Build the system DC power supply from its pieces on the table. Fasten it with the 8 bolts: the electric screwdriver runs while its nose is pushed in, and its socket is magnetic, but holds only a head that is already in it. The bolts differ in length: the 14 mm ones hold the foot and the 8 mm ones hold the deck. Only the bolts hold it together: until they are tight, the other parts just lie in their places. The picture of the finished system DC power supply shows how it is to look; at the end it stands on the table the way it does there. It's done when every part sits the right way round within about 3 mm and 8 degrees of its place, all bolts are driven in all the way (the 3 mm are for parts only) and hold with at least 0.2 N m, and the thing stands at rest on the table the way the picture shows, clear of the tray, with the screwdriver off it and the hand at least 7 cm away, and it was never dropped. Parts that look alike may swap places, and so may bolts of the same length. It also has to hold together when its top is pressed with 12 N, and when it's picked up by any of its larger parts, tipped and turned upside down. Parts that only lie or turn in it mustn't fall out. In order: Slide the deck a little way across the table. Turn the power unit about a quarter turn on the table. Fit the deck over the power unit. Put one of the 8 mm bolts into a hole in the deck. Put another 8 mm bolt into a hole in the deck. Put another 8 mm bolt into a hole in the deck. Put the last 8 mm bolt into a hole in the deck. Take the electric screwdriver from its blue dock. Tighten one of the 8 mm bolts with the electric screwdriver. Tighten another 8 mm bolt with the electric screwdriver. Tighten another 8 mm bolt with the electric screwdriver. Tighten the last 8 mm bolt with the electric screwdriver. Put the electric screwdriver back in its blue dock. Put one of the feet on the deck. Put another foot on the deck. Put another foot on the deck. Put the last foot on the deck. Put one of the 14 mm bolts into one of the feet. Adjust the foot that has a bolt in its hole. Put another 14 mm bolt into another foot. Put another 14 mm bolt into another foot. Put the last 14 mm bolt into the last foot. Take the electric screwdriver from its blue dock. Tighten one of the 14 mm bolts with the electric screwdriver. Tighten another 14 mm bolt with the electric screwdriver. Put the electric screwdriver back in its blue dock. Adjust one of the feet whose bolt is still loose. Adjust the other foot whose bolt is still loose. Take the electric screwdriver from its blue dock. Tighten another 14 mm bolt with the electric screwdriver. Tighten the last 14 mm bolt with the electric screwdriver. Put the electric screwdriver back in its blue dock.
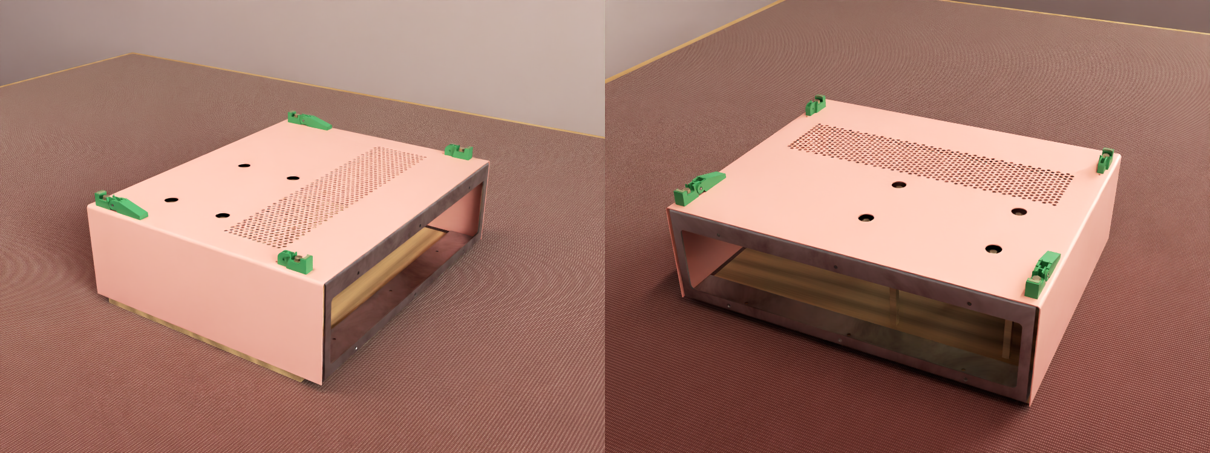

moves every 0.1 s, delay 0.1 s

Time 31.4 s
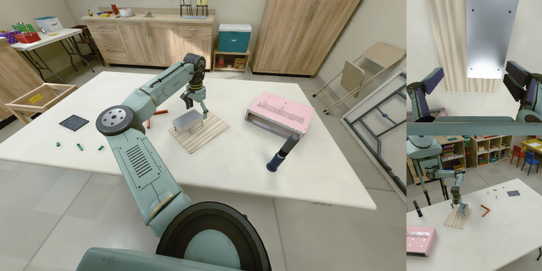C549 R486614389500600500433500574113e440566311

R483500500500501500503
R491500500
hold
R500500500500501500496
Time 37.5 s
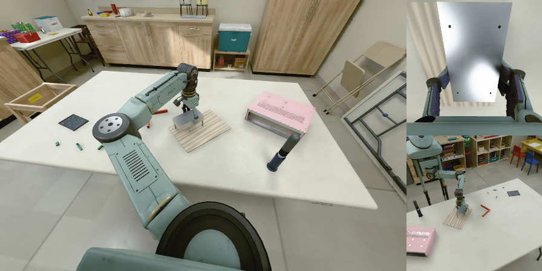C549 R481623391500600500447500585080e440570311

R503491508500518500500
R504493507500518500500e507496506
R505495506500518499500
R506495506500518499500
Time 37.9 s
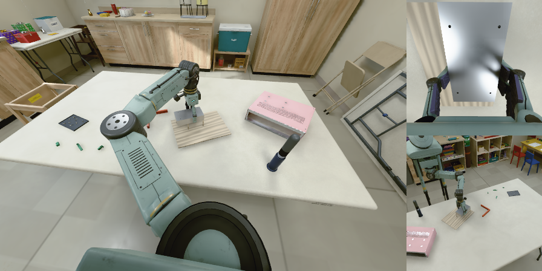C549 R483624394500600500474500597080e443572314

R506496505500517500500
R506495506500517500500e508497505
R506494505500518500500
R507493504500518500500
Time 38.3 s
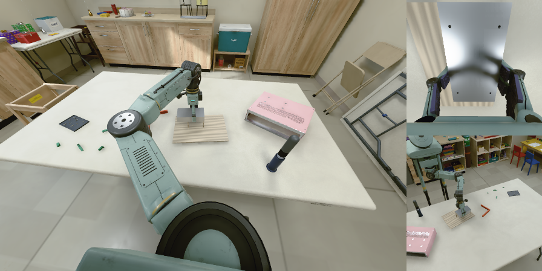C549 R485622397501600500502500600080e446570316

R507493503500517500500
R507495502500517500500e505497504
R507496502500518500500
R508495502500518500500
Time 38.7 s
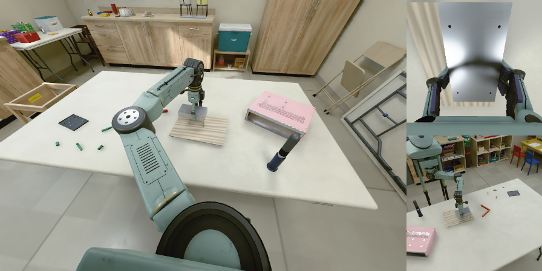C550 R488624398501600500530500595080e448572318

R508496501499518500500
R508494501500517501500e506497504
R508494500500517501500
R508495500500518500500e505497503
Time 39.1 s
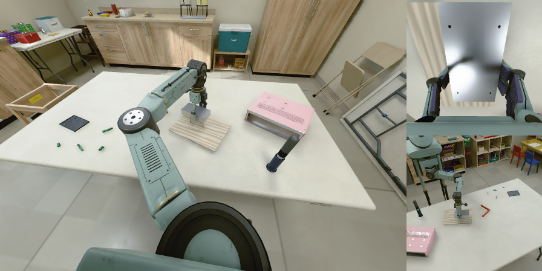C549 R492624399500600500556500583080e450572320

R508495499499518500500
R508495498500517500500
R509494498500518500500
R508496498500518501500e503497502
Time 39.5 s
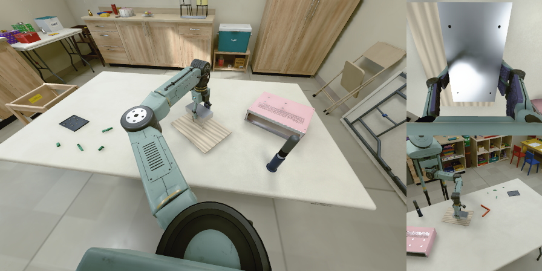C549 R496624399501600500577499563080e452572320

R506498498500514501500
R504499498500510500500
R503500499499506500500
R501500500
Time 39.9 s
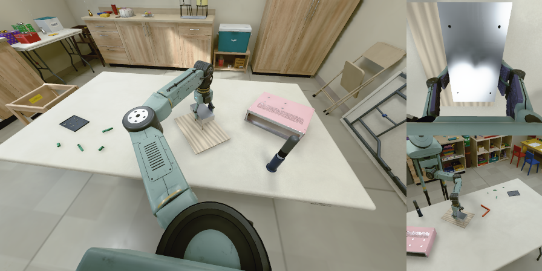C549 R498625398501600500589500546080e453573321

R500500499
R500499499
R500499499
hold
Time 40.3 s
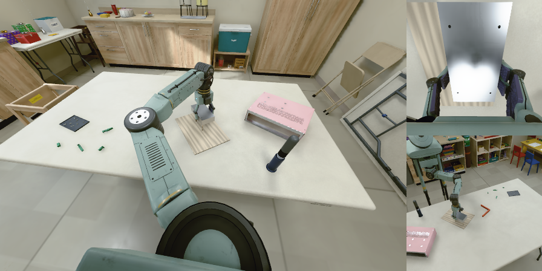C549 R498627399500600500589500545080e453574321

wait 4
R500501499500500500520
hold
hold
hold
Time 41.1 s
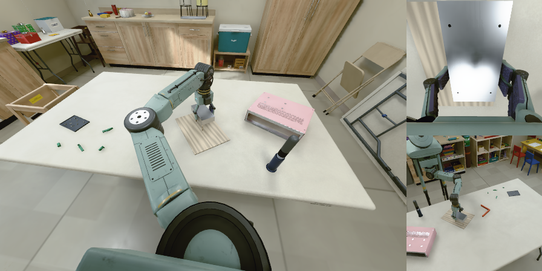C549 R498627399500600500589500545095e453574321

hold
hold
R500497500
R500490500
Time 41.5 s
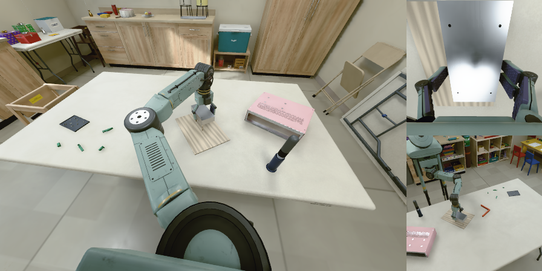C549 R498627399500600500589500545100e453574321

R500482500500500500506
R500476499
R500477499500500500506
R500481500
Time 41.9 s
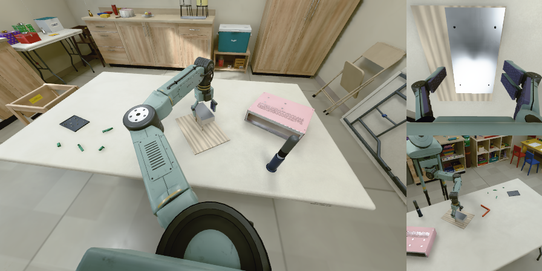C549 R498618398500600500589500545108e453570321

R500488500
R500495500
hold
hold
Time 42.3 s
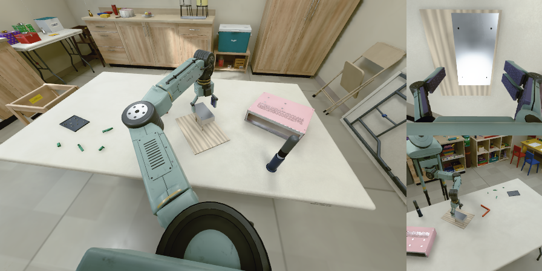C549 R498614398500600500589500545108e454568322

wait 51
R500499503501499501503
R501497509504497502500e503493501
R501494517508493504496
R501488527513488507500
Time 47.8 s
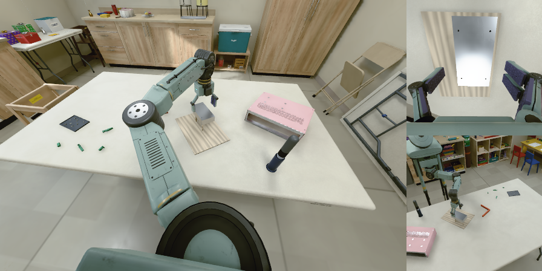C549 R498613401498600504588500548111e455566322

R503483535518485508491
R505477541522483508500
R507472543525483507497e519483506
R510469541526484506500
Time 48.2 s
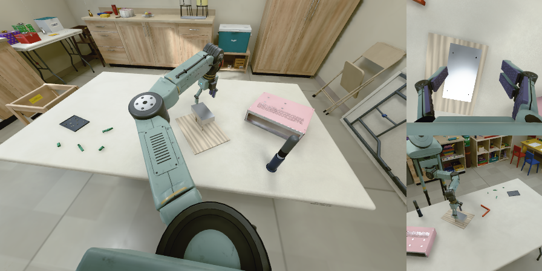C549 R500605417483594529574493567099e463560325

R513467536526485503496
R520465531527487500500
R526465526527488497496
R534468520527490493500e513492503
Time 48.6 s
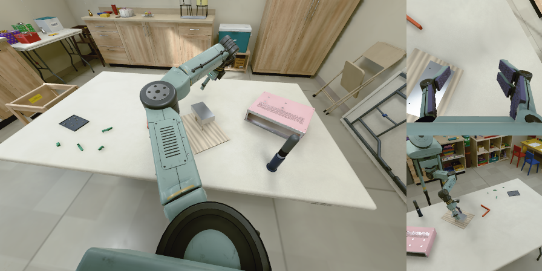C549 R507589432471577557558467574091e471555327

R541473513527491489495
R545482501524492485500
R547492491520494481494
R548499485517495477500
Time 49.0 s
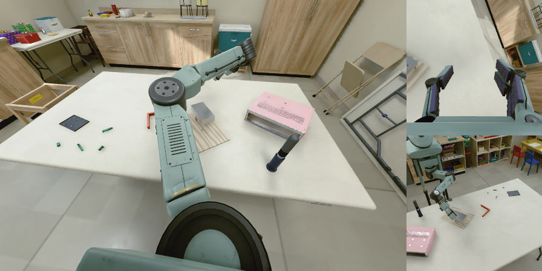C549 R525580436473557578538432563081e474556329

R546504480514496475493e497516503
R543505477512498473500
R539505477511500472492
R537503480511502471500
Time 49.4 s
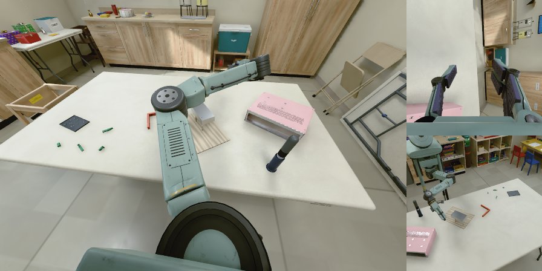C549 R545582427490546588504412547069e472566330

R537500486513505473492e494531500
R541500494516510478500
R545502500518516485500
R549507501519520494500e504529500
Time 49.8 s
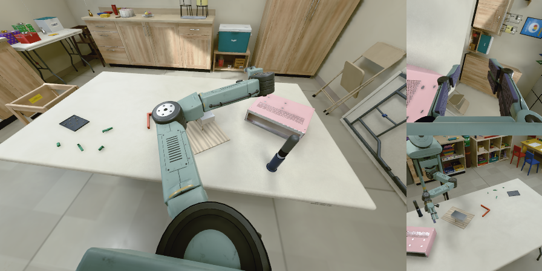C549 R563581422515526596475408529057e471580330

R549513500518521502500
R549520496517522508500
R545525493515521511500
R535526491512518512500e505510500
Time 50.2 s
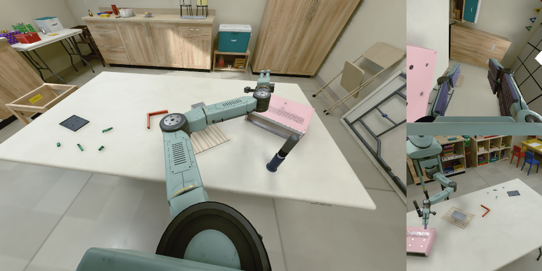C549 R584587421544503590485402511057e475589330

R527524491509515511500
R519518494506511508500
R512512497504507505500
hold
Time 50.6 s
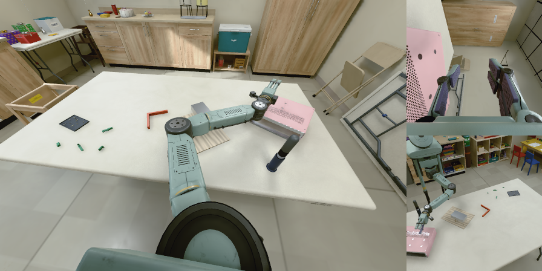C549 R595596417560500580499400501057e476592330

R501501500
hold
hold
hold
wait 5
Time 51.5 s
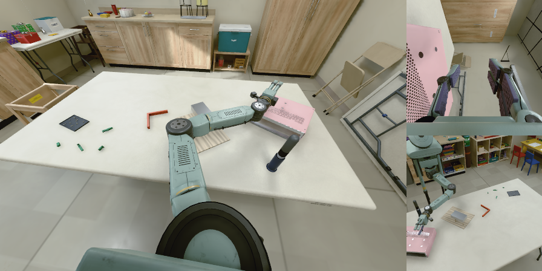C549 R596597417562500579501400500057e477592330

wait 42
R499501497
R497503490
R495505481
R495507473
R493510467e484508492
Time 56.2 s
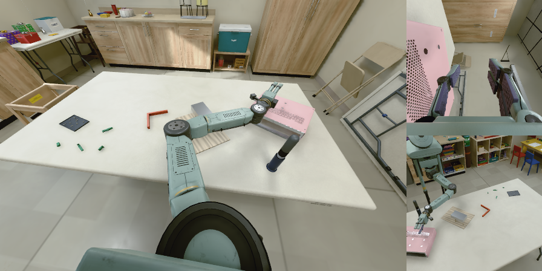C549 R594598411562500579501400500057e472594328

R493511462
R492510460
R492511459
R491511459e484512489
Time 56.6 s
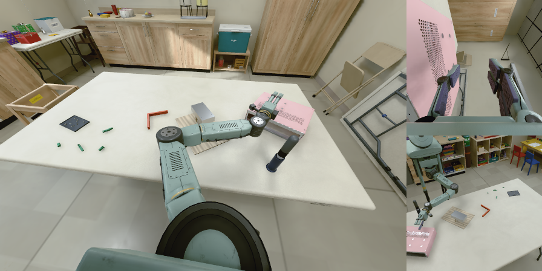C549 R591603394561500579501400500057e465600324

R491512459
R493516467
R496525477
R498530489e499521490
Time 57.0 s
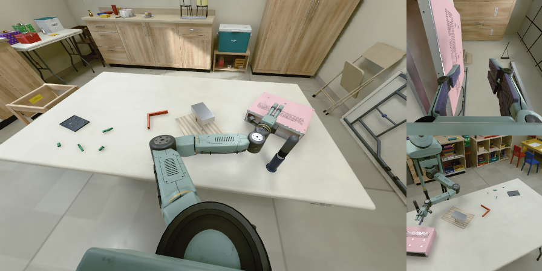C549 R587610378561500579501400500057e460608319

R501532497
R506528505
R513519514
R518509520
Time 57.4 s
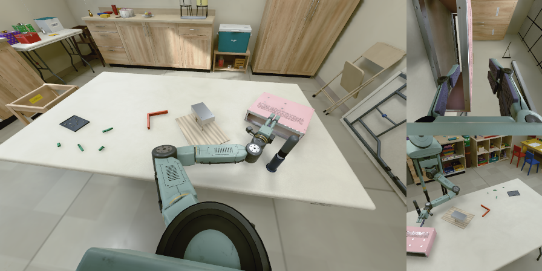C549 R589623378561500579500400500057e464615317

R519504522
R519501523e522495512
R519500524
R518499524
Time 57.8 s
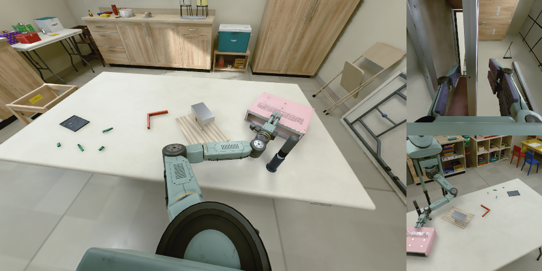C549 R598624389561500579500400499057e473615322

R516499522
R514498518500500500495
R509499512
R506499508500500500490
